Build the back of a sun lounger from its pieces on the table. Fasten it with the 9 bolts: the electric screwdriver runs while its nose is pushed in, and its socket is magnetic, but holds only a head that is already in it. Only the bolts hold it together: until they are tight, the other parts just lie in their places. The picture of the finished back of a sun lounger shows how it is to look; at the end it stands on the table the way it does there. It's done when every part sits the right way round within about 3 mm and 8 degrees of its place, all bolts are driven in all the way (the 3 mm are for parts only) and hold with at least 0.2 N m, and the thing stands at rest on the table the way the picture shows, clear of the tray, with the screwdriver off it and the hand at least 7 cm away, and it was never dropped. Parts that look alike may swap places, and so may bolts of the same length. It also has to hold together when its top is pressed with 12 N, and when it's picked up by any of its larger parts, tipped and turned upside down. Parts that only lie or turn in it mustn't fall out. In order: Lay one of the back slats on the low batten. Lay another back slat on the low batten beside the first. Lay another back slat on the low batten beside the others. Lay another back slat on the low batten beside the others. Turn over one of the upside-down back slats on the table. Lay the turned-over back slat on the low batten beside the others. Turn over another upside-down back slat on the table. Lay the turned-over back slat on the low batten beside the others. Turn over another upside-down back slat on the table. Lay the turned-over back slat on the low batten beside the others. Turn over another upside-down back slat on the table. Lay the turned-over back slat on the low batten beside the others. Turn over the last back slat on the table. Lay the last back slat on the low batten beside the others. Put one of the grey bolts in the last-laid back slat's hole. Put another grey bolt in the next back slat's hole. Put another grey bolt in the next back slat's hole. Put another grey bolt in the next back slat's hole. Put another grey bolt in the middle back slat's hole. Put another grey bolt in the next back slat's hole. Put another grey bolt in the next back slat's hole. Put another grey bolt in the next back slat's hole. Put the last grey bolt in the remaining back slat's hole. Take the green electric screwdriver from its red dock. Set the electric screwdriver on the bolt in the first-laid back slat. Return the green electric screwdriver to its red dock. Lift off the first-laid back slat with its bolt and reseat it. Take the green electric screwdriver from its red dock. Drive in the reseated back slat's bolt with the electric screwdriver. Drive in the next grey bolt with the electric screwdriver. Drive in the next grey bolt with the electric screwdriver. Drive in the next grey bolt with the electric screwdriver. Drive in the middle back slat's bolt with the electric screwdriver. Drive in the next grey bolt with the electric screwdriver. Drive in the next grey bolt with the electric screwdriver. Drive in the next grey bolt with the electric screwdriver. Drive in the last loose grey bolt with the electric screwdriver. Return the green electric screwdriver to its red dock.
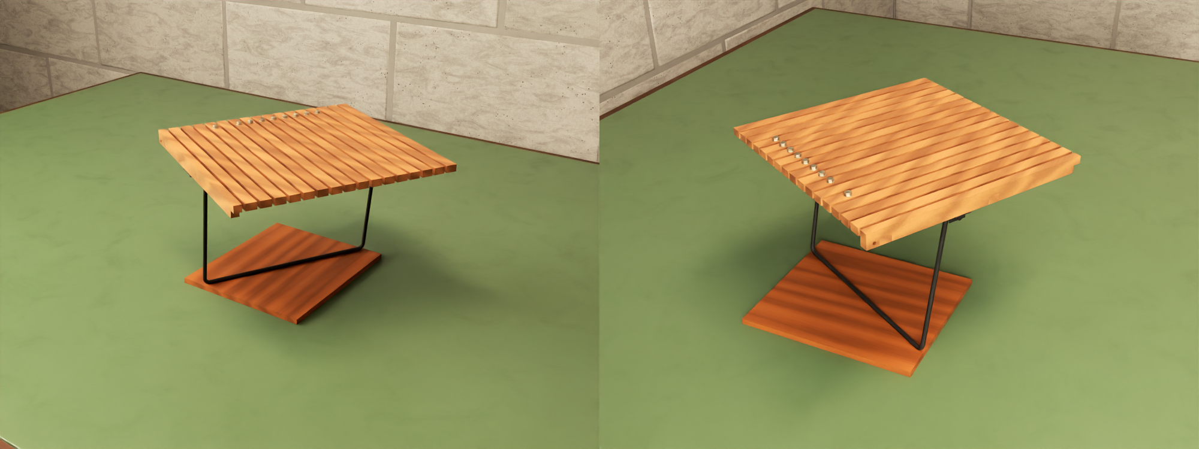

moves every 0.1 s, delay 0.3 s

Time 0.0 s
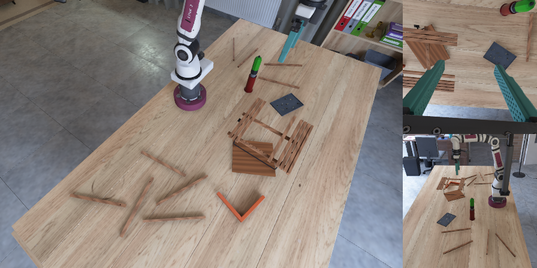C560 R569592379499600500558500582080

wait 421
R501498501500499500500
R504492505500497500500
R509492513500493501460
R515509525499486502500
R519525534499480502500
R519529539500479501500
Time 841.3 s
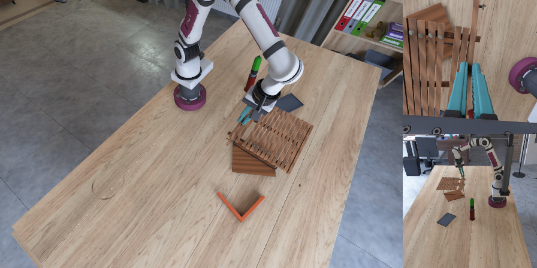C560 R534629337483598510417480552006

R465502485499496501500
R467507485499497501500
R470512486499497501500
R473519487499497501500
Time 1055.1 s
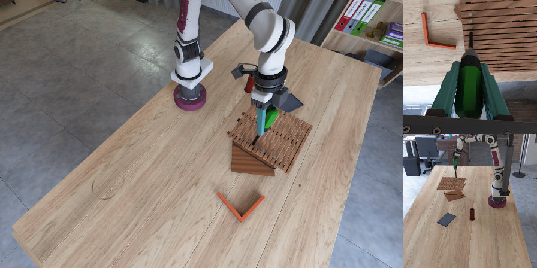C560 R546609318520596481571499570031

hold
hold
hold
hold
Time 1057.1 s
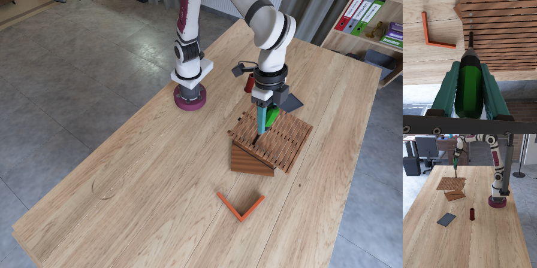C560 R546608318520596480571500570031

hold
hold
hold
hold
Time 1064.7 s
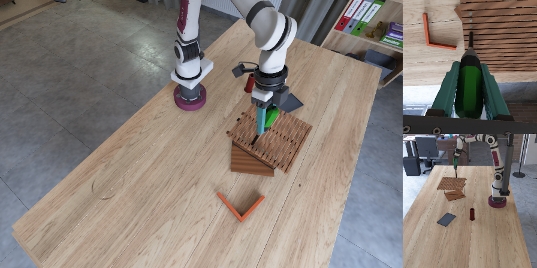C560 R546609318519596480571500570031

hold
hold
hold
hold
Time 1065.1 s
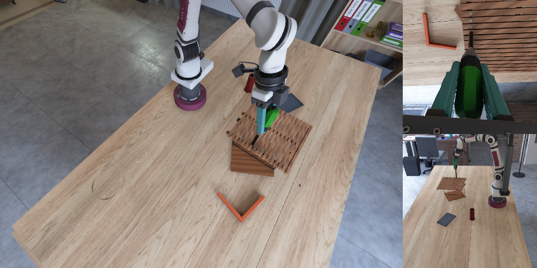C560 R546609318519596480571500570031

hold
hold
hold
hold
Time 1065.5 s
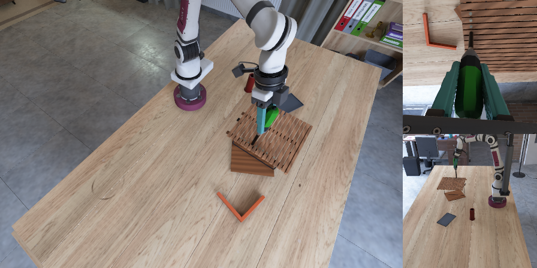C560 R546609318519596480571500570031

hold
hold
hold
hold
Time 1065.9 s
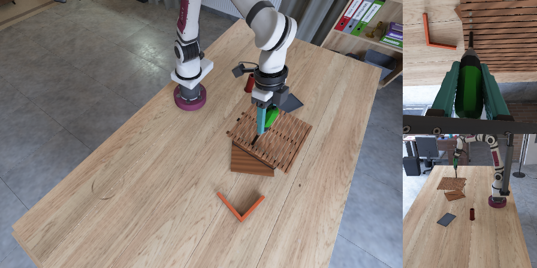C560 R546609318519596480571500570031

hold
hold
hold
hold
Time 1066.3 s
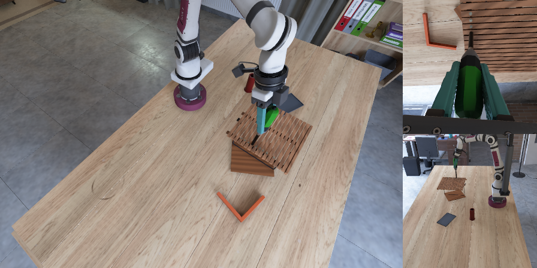C560 R546609318519596480571500570031

hold
hold
hold
hold
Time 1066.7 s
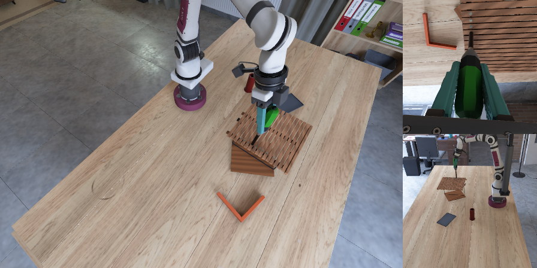C560 R546609318519596480571500570031

hold
hold
hold
hold
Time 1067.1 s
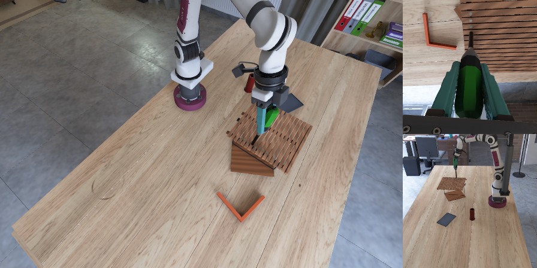C560 R546609318519596480571500570031

hold
hold
hold
hold
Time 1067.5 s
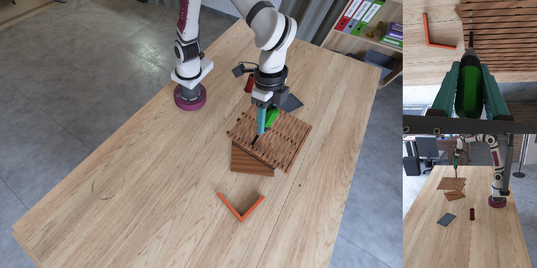C560 R546609318519596480571500570031

hold
hold
hold
hold
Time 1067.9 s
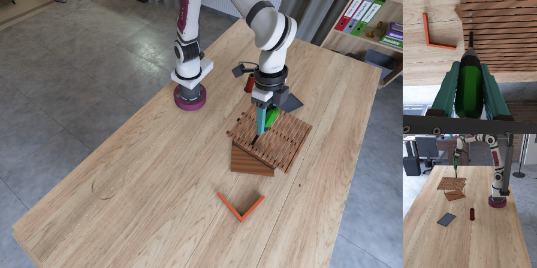C560 R546609318519596480571500570031

hold
hold
hold
hold
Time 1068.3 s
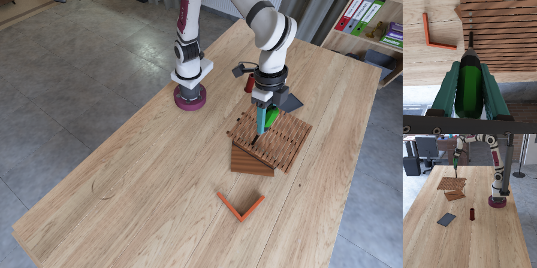C560 R546609318519596480571500570031

hold
hold
hold
hold
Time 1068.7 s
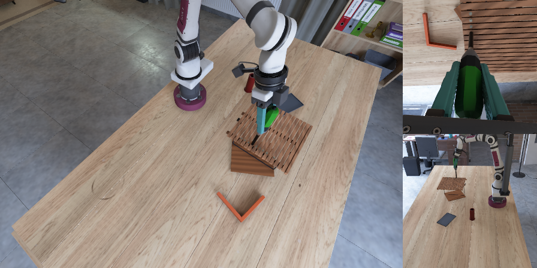C560 R546609318519596480571500570031

hold
hold
hold
hold
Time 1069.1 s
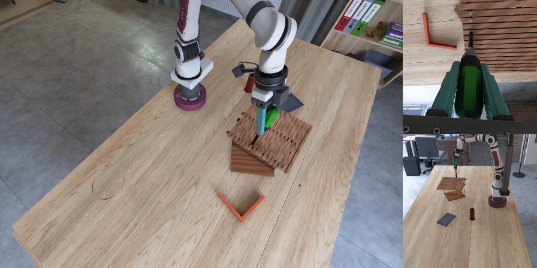C560 R546609318519596480571500570031

hold
hold
hold
hold
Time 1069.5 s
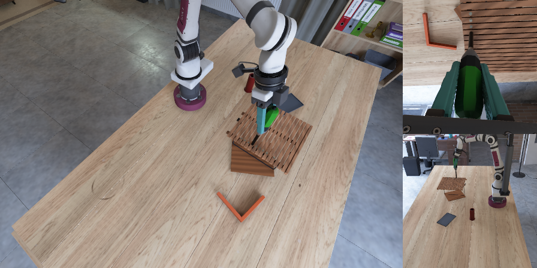C560 R546609318519596480571500570031

hold
hold
hold
hold
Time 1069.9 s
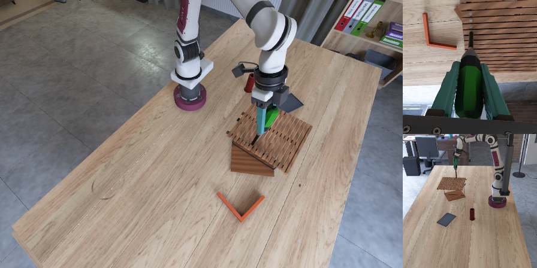C560 R546609318519596480571500570031

hold
hold
hold
hold
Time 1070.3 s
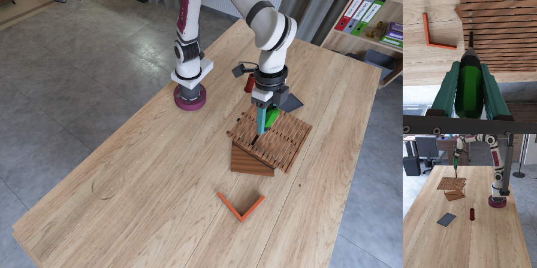C560 R546609318519596480571500570031

hold
hold
hold
hold
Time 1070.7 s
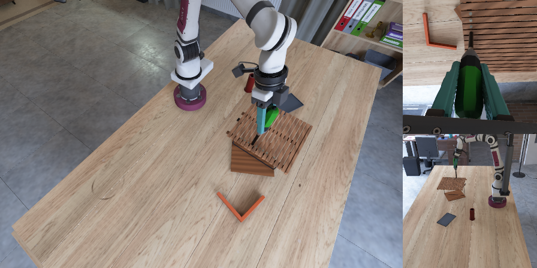C560 R546609318519596480571500570031

hold
hold
hold
hold
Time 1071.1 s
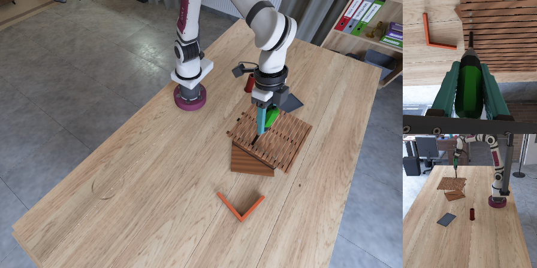C560 R546609318519596480571500570031

hold
hold
hold
hold
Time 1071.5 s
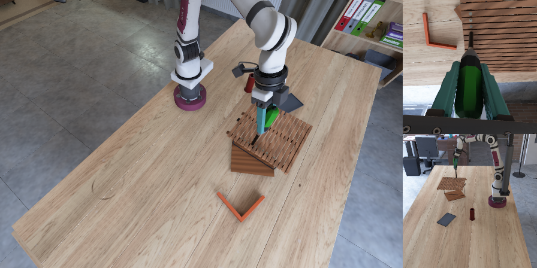C560 R546609318519596480571500570031

hold
hold
hold
hold
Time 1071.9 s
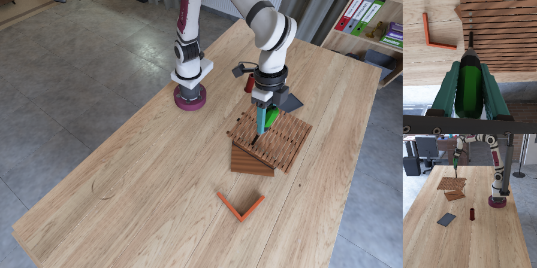C560 R546609318519596480571500570031

hold
hold
hold
hold
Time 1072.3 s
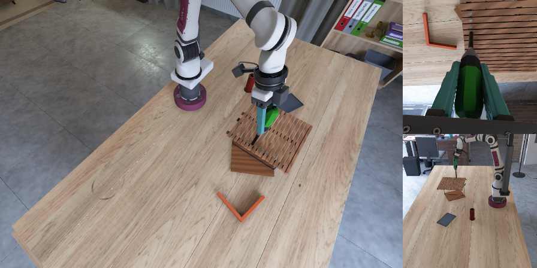C560 R546609318519596480571500570031

hold
hold
hold
hold
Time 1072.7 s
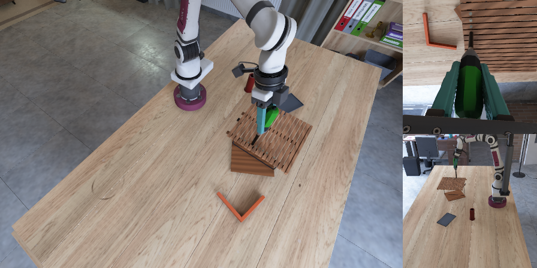C560 R546609318519596480571500570031

hold
hold
hold
hold
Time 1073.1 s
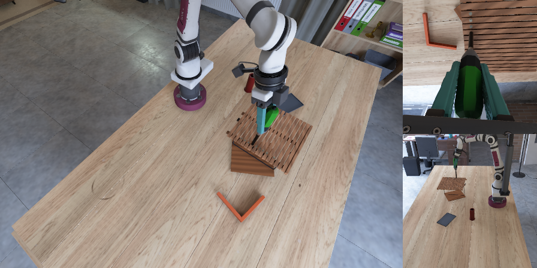C560 R546609318519596480571500570031

hold
hold
hold
hold
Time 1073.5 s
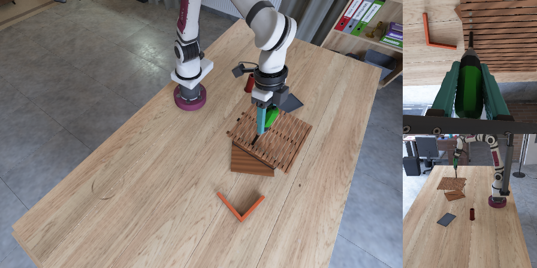C560 R546609318519596480571500570031

hold
hold
hold
hold
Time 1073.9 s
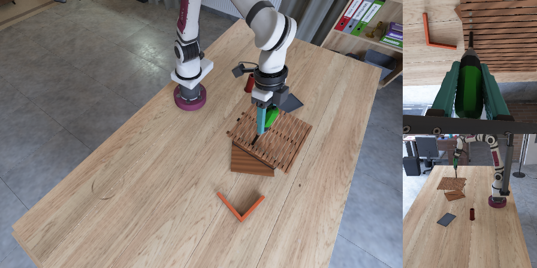C560 R546609318519596480571500570031

hold
hold
hold
hold
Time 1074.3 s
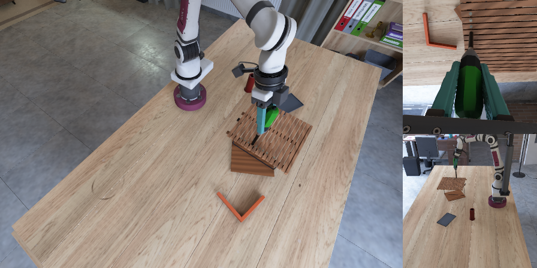C560 R546609318519596480571500570031

hold
hold
hold
hold
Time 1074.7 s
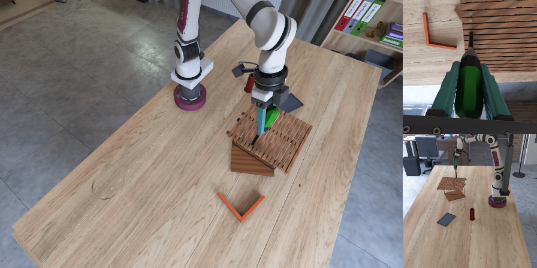C560 R546609318519596480571500570031

hold
hold
hold
hold
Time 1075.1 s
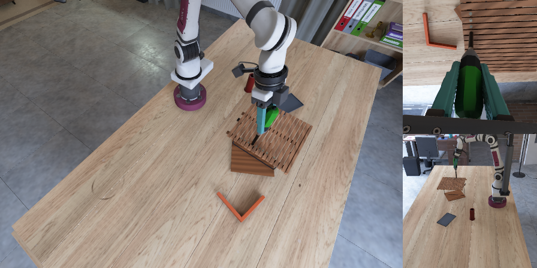C560 R546609318519596480571500570031

hold
hold
hold
hold
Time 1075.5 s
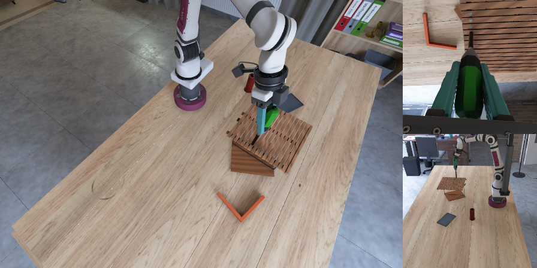C560 R546609318519596480571500570031

hold
hold
hold
hold
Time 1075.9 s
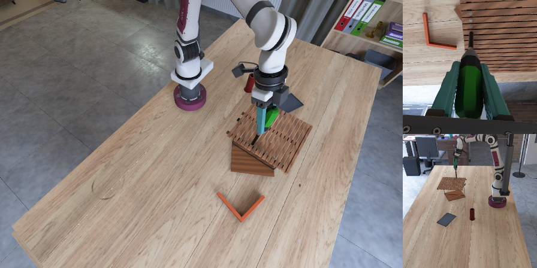C560 R546609318519596480571500570031

hold
hold
hold
hold
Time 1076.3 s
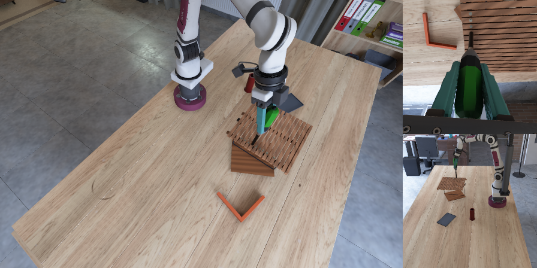C560 R546609318519596480571500570031

hold
hold
hold
hold
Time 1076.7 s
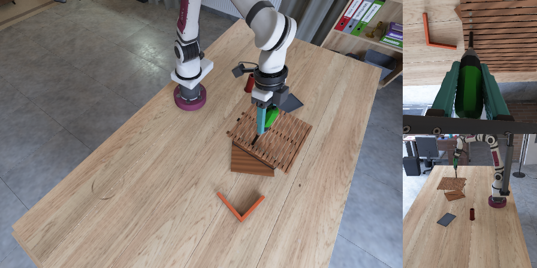C560 R546609318519596480571500570031

hold
hold
hold
R500501500
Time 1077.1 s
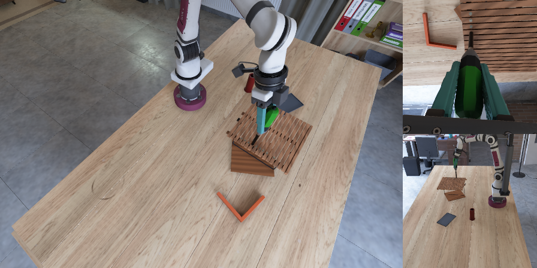C560 R546609318519596480571500570031

R500501501500500500500
R500502501
R500504500
R500504500
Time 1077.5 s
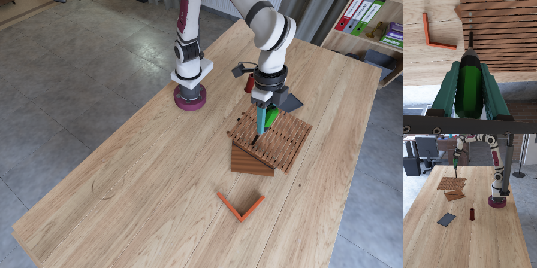C560 R546609318519596480571500570031

R500504500
hold
hold
hold
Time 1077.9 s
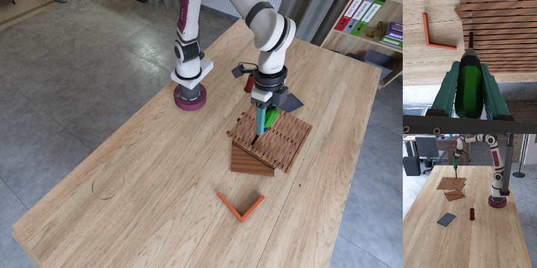C560 R546609318519596480571501570031

hold
R500503500
R500504500
hold
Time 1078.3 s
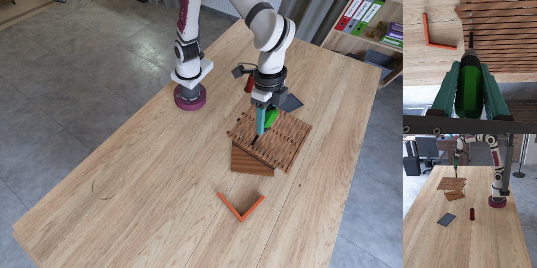C560 R546610318519596480571501570031

hold
hold
R500504500
hold
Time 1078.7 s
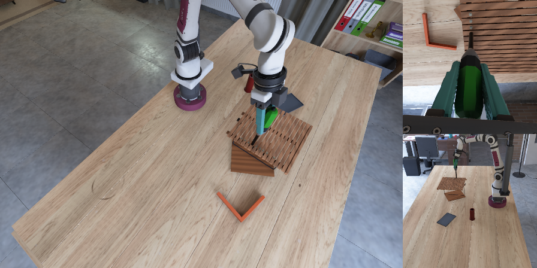C560 R546610318519596480571501570031

hold
R500503501500500500500
hold
R500503500
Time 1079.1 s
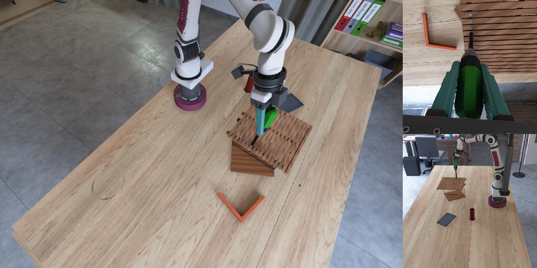C560 R546610318519596480571500570031

hold
hold
hold
hold
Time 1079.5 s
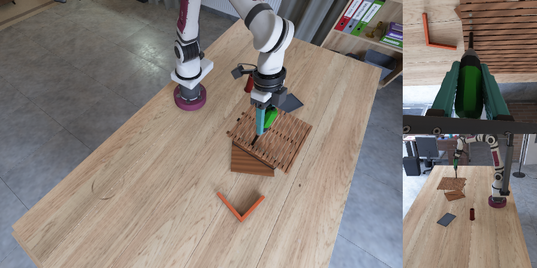C560 R546610318519596480571501570031

R500504500
hold
hold
hold
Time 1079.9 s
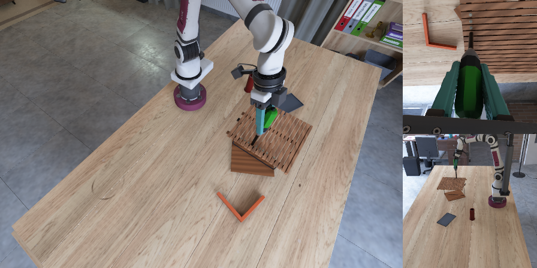C560 R546610318519596480571501570031

hold
R501504500
hold
hold
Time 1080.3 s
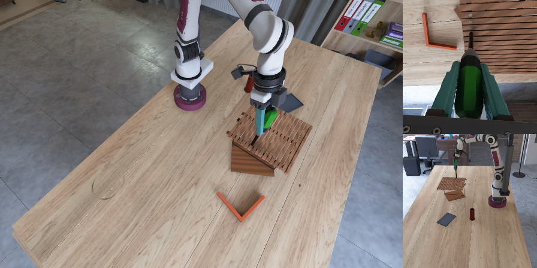C560 R546610318519596480571501570031

hold
R500503500
hold
hold
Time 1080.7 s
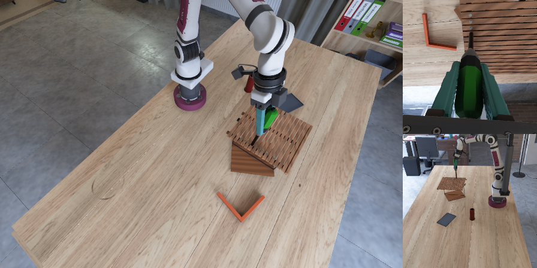C560 R546611318519596480571501570031

hold
hold
hold
hold
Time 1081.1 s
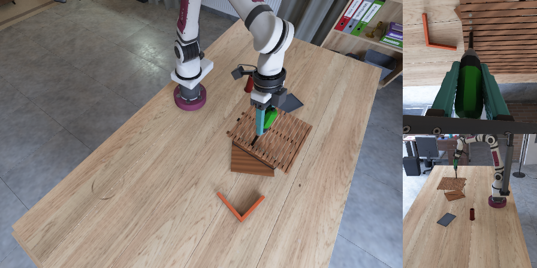C560 R546611318519596480571501570031

hold
hold
hold
hold
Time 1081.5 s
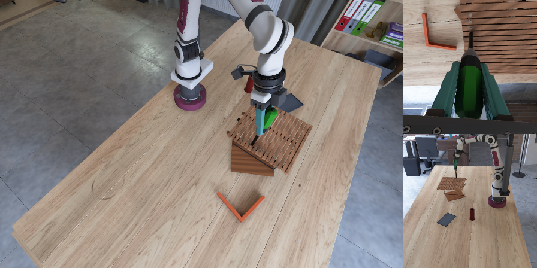C560 R546611318519596480571501570031

hold
hold
hold
hold
